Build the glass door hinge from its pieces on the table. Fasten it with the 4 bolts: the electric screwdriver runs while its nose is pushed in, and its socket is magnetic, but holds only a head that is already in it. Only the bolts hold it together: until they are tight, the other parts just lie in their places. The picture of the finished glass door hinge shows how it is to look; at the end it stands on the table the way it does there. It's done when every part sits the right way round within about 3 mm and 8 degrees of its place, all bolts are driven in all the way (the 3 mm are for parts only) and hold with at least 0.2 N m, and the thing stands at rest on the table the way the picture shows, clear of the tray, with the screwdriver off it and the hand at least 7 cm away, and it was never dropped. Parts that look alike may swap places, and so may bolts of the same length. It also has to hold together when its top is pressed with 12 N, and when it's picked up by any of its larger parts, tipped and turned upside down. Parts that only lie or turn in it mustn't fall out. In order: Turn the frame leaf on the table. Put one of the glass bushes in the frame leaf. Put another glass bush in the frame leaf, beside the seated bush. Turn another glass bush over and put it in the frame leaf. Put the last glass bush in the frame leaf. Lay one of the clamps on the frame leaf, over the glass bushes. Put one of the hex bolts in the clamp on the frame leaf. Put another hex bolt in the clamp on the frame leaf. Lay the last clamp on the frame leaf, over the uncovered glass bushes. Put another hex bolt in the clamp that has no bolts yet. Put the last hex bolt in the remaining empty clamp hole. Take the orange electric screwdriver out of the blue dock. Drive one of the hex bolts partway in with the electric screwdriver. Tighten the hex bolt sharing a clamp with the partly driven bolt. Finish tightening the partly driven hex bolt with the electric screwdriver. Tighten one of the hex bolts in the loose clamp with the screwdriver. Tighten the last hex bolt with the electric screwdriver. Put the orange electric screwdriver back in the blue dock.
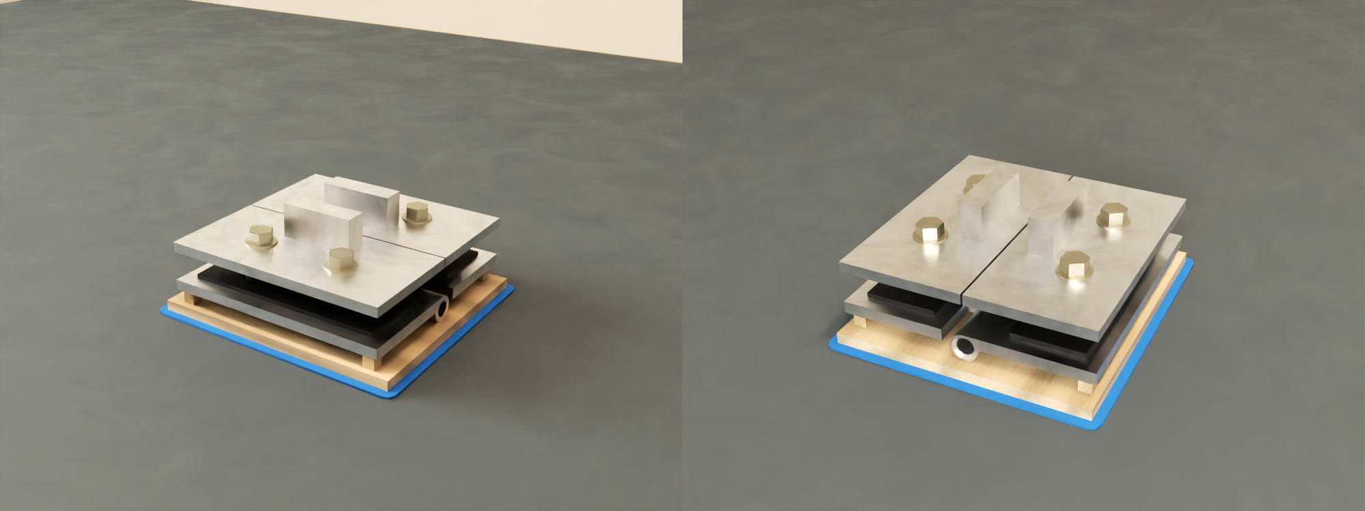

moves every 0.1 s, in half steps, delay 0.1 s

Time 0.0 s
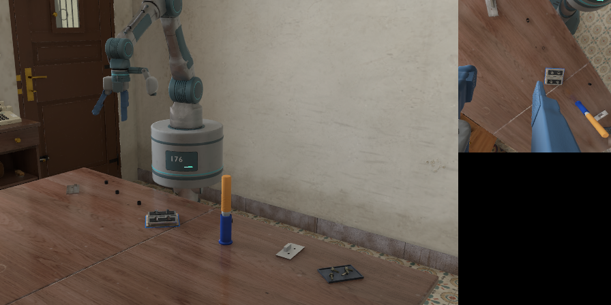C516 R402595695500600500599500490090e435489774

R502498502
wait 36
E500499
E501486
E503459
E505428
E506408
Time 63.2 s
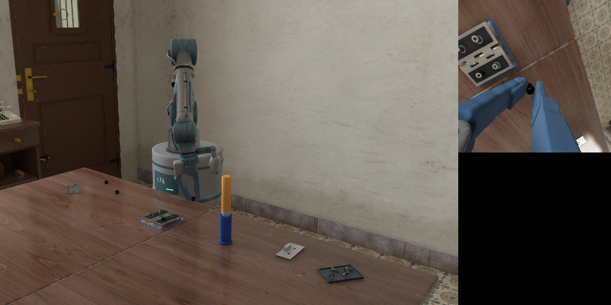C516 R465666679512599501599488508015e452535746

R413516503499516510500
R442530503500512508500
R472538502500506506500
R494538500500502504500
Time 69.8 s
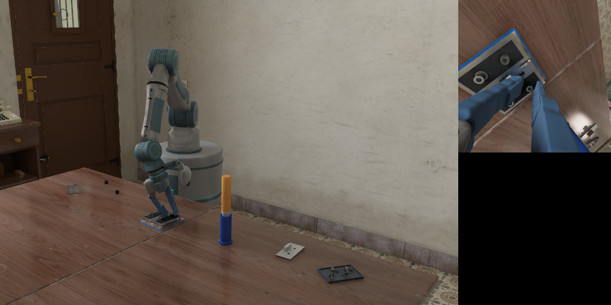C516 R451680678536593500593464499022e436545737

R488444502
R488450502
R492464502
hold
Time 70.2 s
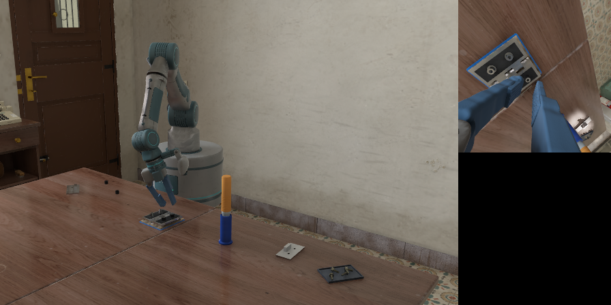C516 R448670678536593499593464499022e436539742

hold
R500498502
R500496502
hold
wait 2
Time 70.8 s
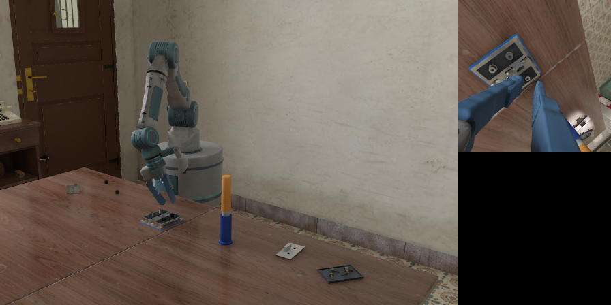C516 R448668678536593500593464499022e436539743

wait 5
R500498502500500500503
R492498510500500500503
R478500522500500502503
R460500538500500504495
R445500555500498506500
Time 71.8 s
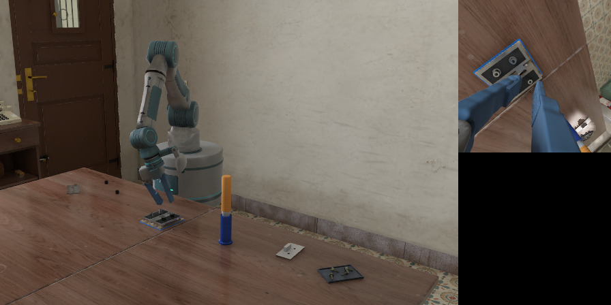C516 R445669681535594500594465499025e435538744

R435500563500498508500
R428500568500498510500
R424502570500498512500
R422502572502498512500
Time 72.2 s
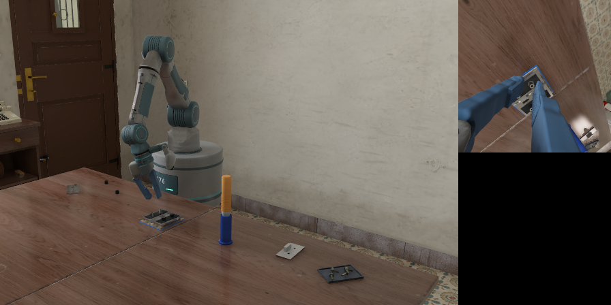C516 R431669694529596500596471500021e430534750

R424500572502498514500
R426496571500498514500
R425494571500498514500
R421498571502496514500
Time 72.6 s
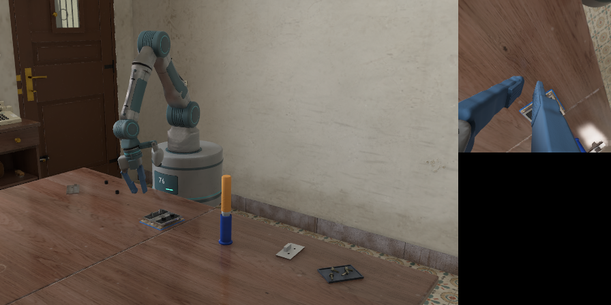C516 R415670709521598500598479501021e424529758

R419498569502496514500
R418496570502498514500
R418494571502498514500
R419498573502498514500
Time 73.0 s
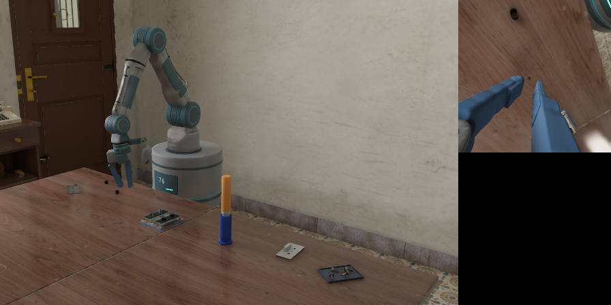C516 R398669723512599500599488503021e419526766

R419504573502498512500
R423508575501498512500
R431522565501498512500
R443538549499498510500
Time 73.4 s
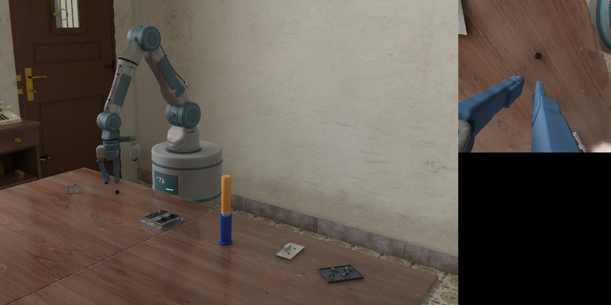C516 R379672740503600500600497505021e410525774

R462544528500500508500
R483538511
R498522502
R500508500
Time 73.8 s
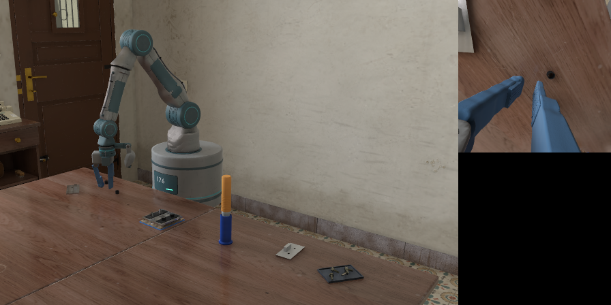C516 R374679743500600500600500505021e404529772

hold
hold
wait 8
R504498502
R508500506502500494500
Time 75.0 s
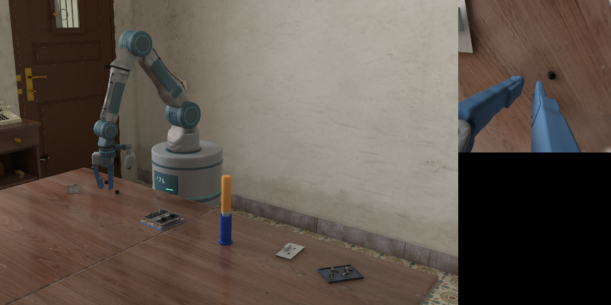C516 R374680743500600500600500505021e404529771

R513502515501500488500
R521504525501498480500
R530504534502498472500
R532504534502500470500
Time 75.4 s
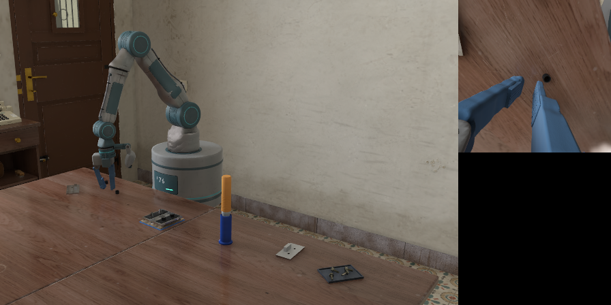C516 R377681746508600501599492506021e401530772

R532506530502500472500
R525512520501500480500
R515520509501500490500
R512522505
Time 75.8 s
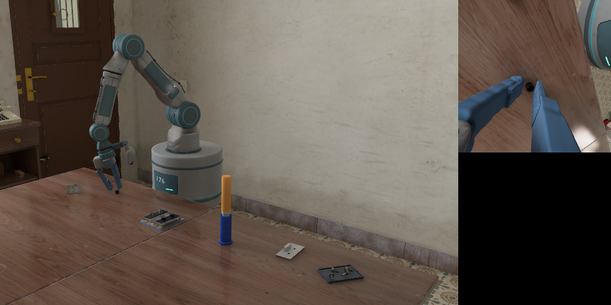C516 R383683752527596503596473506021e395533774

R508516503
R506510502
R506508500
R504506500
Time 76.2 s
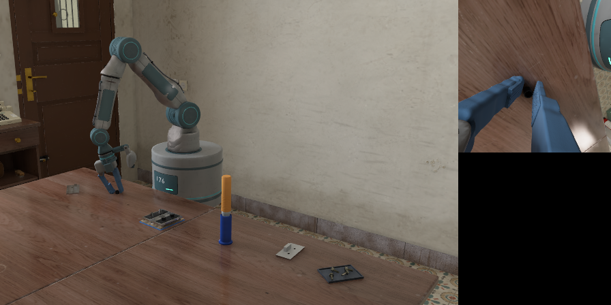C516 R384687753528596503596472506021e392536772

R504504500500500498479
R506504500
hold
hold
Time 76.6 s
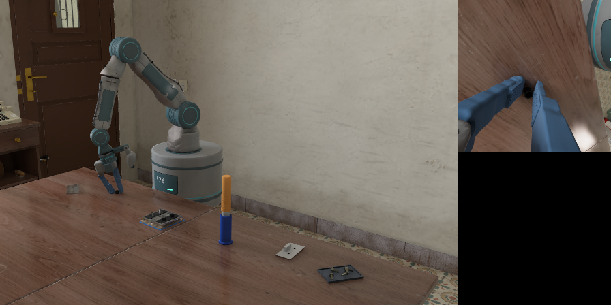C516 R384687753528596502596472506016e392536772

hold
hold
R506502500500500500500
hold
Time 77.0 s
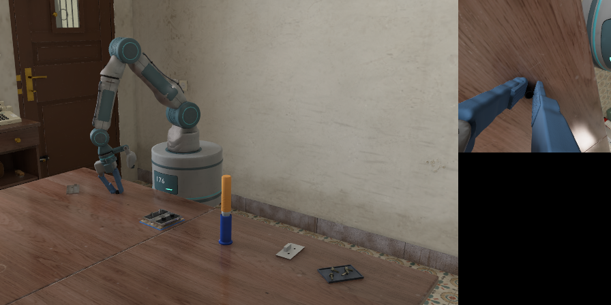C516 R384687753529596502596471506015e392536772

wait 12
R504500500
R504490502502498500500
R504480502506496500500
R504478502512488501500
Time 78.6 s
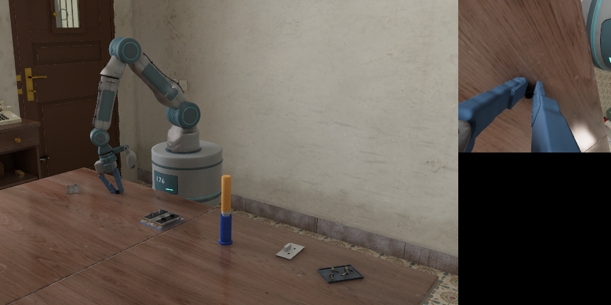C516 R384687753529596503596471506015e393536772

R502486504520482501500
R500492504526478503500
R501492506528476504500
R501490506530474505500
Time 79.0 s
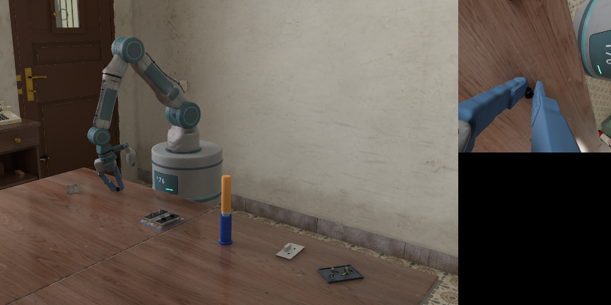C516 R384684753527595518595471513015e396536768

R499490506529474507500
R498490506529476508500
R501492504527476509500
R500490504525476512500
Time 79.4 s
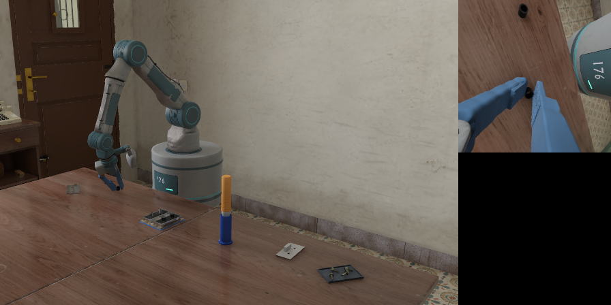C516 R384682754515588544592471526015e402540757

R498490504527476514500
R498492504527474513500
R498492504525474513500
R498490503524476515500
